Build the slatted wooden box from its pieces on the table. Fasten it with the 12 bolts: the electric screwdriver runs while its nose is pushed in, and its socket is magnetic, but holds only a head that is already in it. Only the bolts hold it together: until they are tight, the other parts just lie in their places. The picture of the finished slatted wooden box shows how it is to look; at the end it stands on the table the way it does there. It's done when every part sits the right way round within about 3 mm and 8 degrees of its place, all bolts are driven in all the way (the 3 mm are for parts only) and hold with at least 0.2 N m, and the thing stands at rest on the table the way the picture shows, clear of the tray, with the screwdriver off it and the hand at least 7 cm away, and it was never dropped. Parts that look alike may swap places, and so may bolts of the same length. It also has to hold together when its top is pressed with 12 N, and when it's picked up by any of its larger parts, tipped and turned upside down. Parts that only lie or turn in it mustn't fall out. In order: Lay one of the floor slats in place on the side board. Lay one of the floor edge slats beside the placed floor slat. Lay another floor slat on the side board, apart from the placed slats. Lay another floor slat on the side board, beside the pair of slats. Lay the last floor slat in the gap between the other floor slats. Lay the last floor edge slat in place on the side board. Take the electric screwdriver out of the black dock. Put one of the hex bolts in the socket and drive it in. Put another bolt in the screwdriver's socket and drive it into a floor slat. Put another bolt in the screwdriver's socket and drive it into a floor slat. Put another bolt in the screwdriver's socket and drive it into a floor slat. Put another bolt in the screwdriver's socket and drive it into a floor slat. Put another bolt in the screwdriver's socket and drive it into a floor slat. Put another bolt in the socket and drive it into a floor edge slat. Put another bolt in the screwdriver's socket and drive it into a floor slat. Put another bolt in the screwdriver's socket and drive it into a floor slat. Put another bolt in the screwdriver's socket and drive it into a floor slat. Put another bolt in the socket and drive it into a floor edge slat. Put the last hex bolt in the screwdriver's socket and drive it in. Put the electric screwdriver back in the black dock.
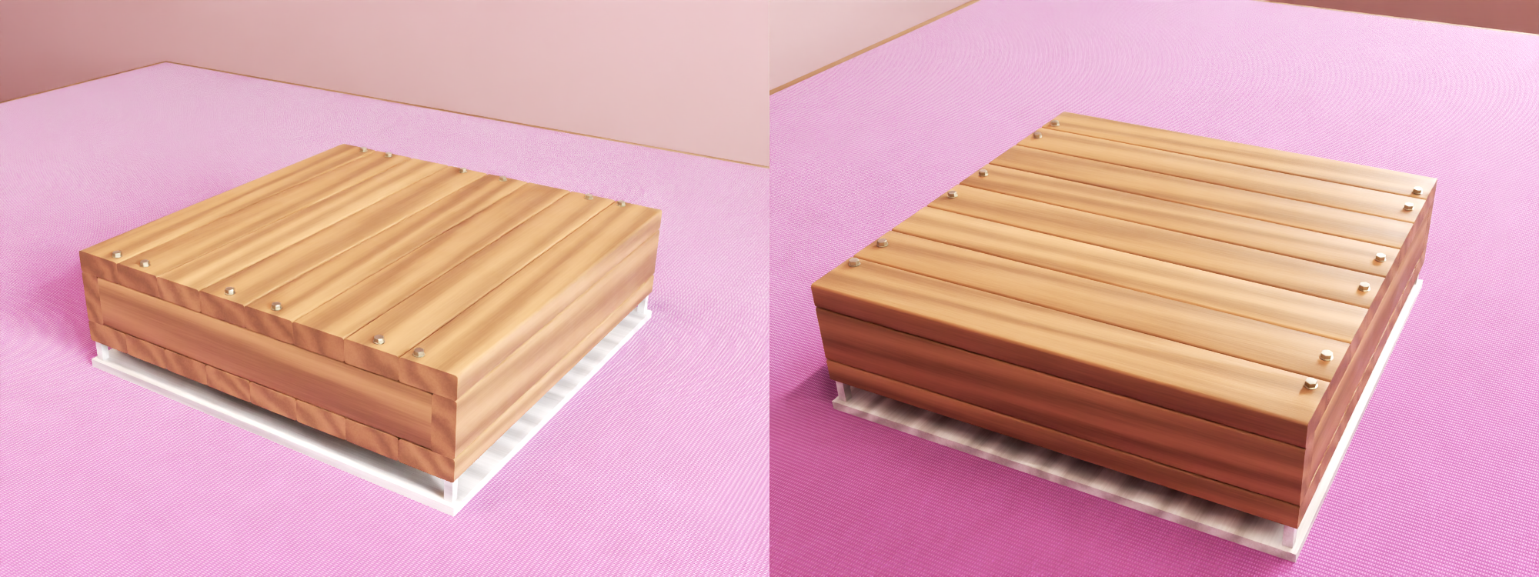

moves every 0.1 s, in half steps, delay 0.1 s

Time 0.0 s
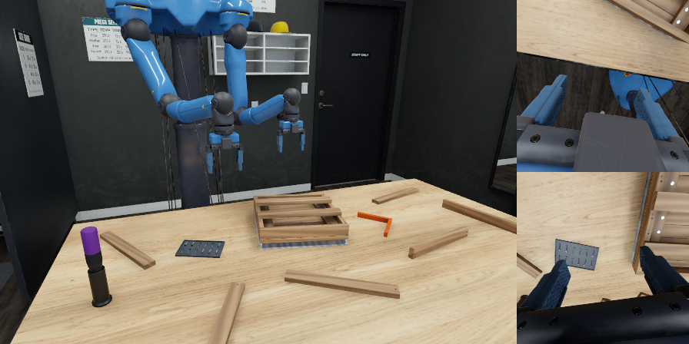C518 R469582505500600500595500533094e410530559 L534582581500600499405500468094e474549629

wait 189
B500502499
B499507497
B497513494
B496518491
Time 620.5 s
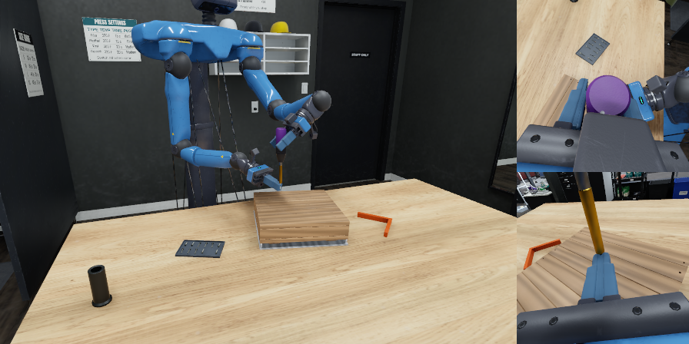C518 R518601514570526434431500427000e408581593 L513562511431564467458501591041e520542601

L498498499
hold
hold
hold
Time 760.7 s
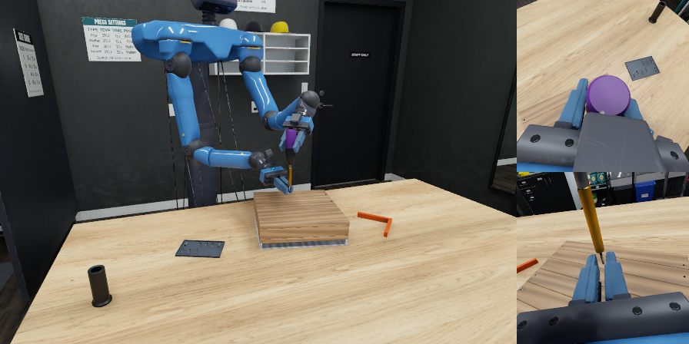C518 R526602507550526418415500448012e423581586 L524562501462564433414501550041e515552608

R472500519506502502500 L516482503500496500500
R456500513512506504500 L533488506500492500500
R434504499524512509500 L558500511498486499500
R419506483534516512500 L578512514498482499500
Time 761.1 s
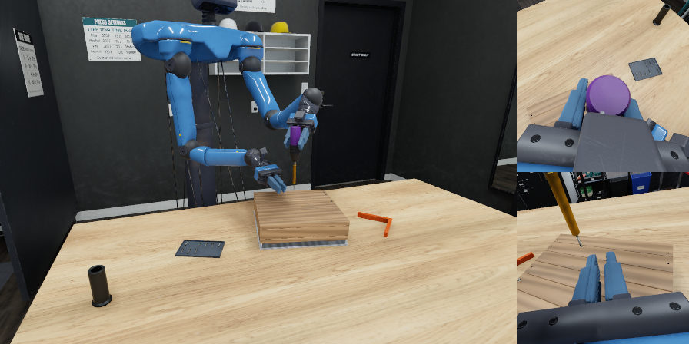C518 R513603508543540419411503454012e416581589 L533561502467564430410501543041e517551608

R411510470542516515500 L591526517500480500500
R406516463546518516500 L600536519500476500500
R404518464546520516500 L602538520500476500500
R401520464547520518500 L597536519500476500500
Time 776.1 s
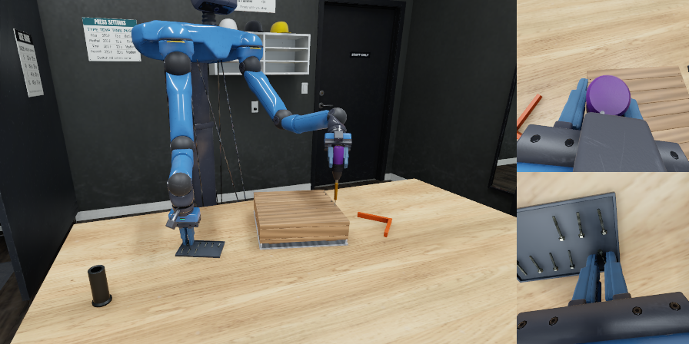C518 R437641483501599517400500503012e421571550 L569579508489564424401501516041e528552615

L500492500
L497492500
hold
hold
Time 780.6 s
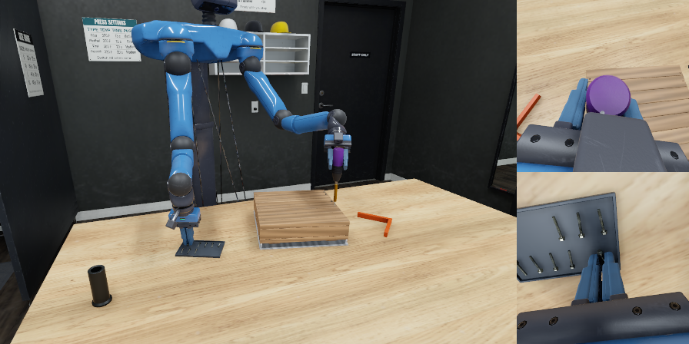C518 R437641483500598517400500503003e421571550 L569582508488564424401501516041e527552615

L500510500
L500506500
R499500502500500500497 L499504502
L497508503
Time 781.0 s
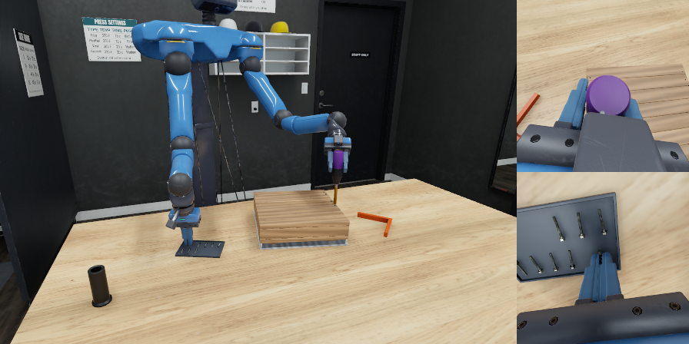C518 R437641483500599517400500503002e421571550 L569583508488564424401501516041e527552615

R500500500 L499510502
R501500498500500500505 L500510500
R500494500 L500510500
R500486500
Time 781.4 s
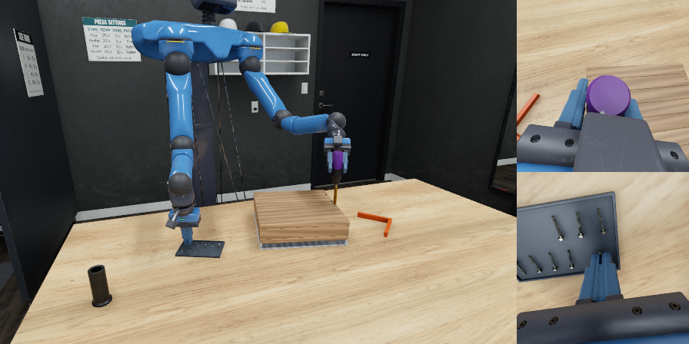C518 R437641483500599517400500503002e421571550 L569584508489564424401501516041e527552616

R500472500
R500458500 L497510500
R501460498
R503470500
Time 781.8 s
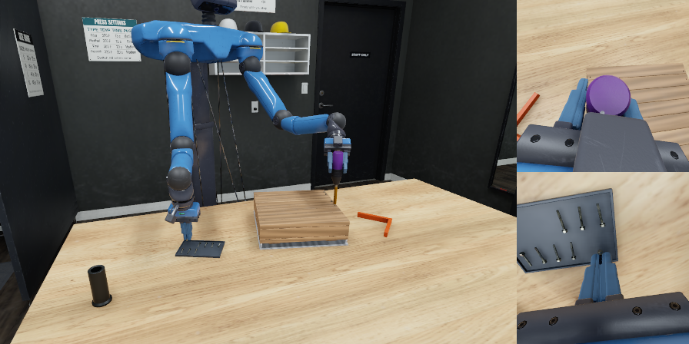C518 R437633483500599517400500503002e420572551 L569584508489564424401502516041e527552616

R503482500 L500510500
hold
L500510500
hold
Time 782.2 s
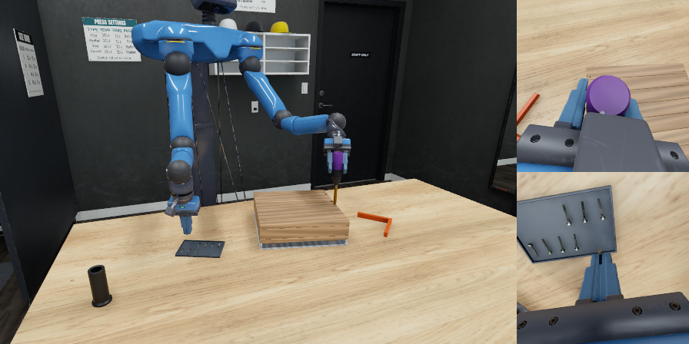C518 R437631483500599517400500503002e421572551 L569584508489564424401501516041e527552616

hold
hold
hold
hold
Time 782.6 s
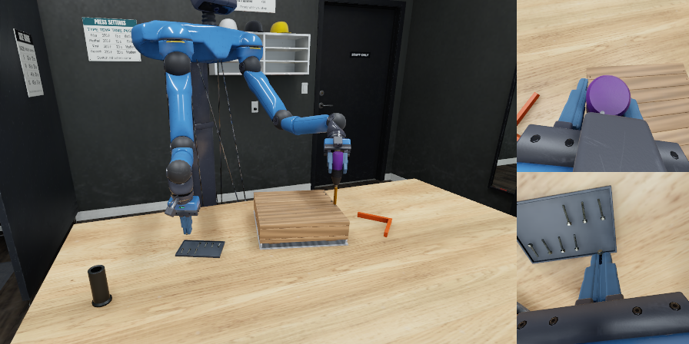C518 R437631483500599517400500503002e421572551 L569584508489564424401501516041e527552616

hold
hold
hold
hold
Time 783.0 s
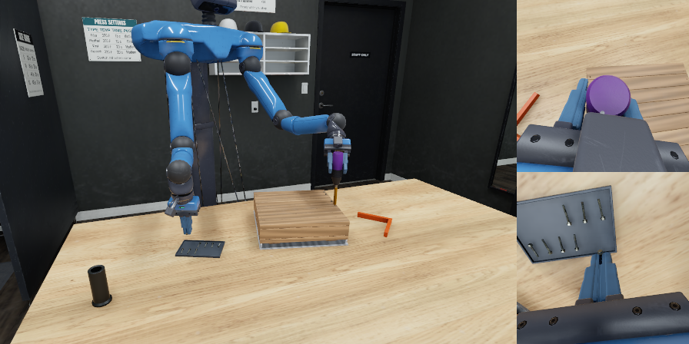C518 R437631483500599517400500503002e421572551 L569584508489564424401501516041e527552616

hold
hold
hold
hold
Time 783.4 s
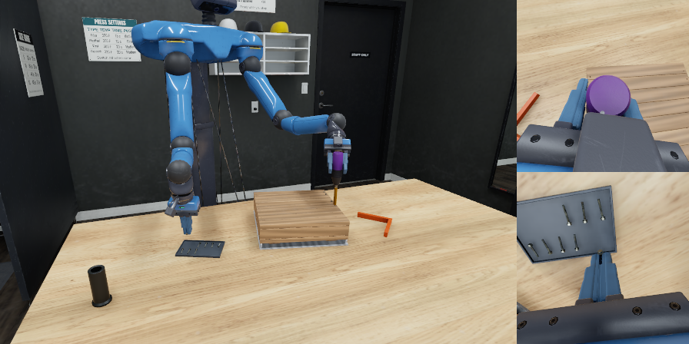C518 R437631483500599517400500503002e421572551 L569584508489564424401501516041e527552616

hold
hold
hold
hold
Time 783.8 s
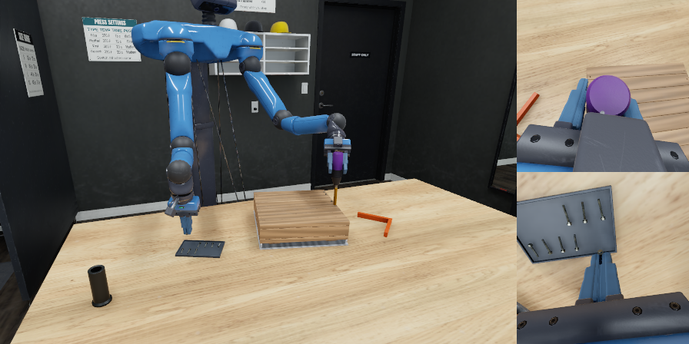C518 R437631483500599517400500503002e421572551 L569584508489564424401501516041e527552616

hold
hold
hold
hold
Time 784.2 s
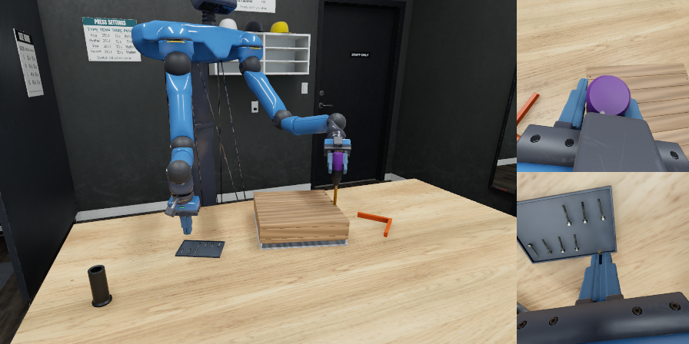C518 R437631483500599517400500503002e421572551 L569584508489564424401501516041e527552616

hold
hold
hold
hold
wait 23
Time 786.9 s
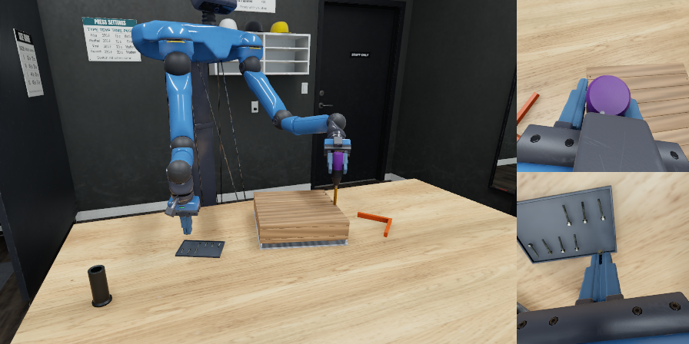C518 R437631483500599517400500503002e421572551 L569584508489564424401501516041e527552616

hold
hold
hold
hold
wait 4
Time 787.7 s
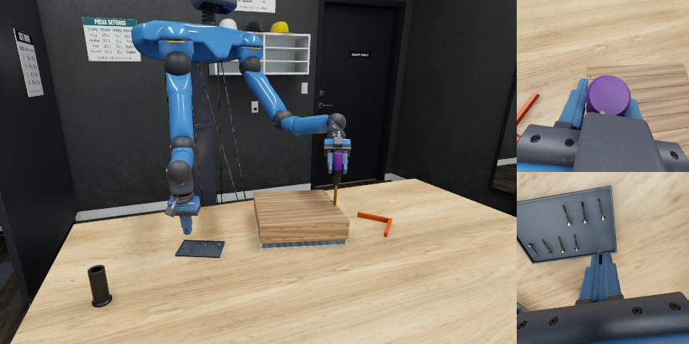C518 R437631483500599517400500503002e421572551 L569584508489564424401501516041e527552616

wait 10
R506498499498500499500
R516496500491498498500
R533492501484496497500 L498508499
R554486503474494494500
R576480502465490492500 L499508502
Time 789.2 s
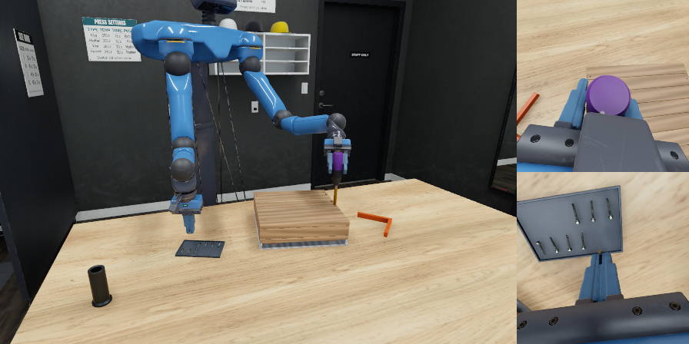C518 R442629483502600508400502501002e422574557 L569585508489564424401501516041e527552615

R590476503458490492500 L499510502
R599472505453490491500
R602470507452488490500
R602468507452488490500
